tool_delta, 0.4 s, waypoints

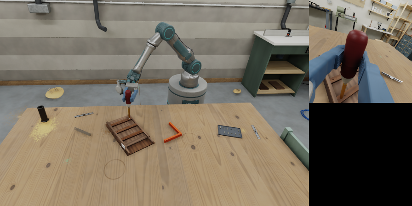R -161 703 1059, -13 16 -98, -99 1 13, 32. Base. Camera 1654, 2 56 82, 100 -3 0

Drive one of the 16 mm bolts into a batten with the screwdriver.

R495500501500500500490
